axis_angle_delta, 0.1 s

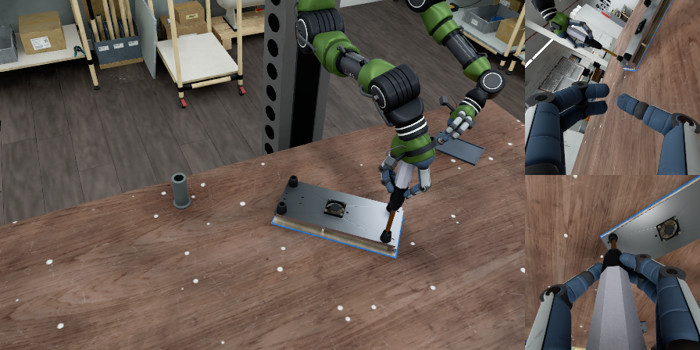R 662 -358 971, 0 0 -100, -99 -17 0, 19, tips 0 -18 145, 12 17 146, -12 20 146. L 542 -2 874, 30 -95 -5, -39 -7 -92, 9, tips 0 14 129, 12 -12 131, -12 -13 131. Base. Camera 1071 -1044 1683, -59 44 -68, 59 81 2

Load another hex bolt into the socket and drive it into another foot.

right position: 0.0 0.0 0.1; rotation: -0.77 0.24 0.60 0.1; gripper: 0.4; thumb: 0.0 2.8 -1.4; index: 0.0 -2.3 -1.1; middle: 0.0 -2.5 -1.2
left position: -1.0 1.3 -1.1; rotation: 0.48 -0.68 -0.54 18.9; gripper: 0.9; thumb: 0.0 0.0 0.0; index: 0.0 0.0 0.0; middle: 0.0 0.0 0.0
base: 0.0 0.0 0.0
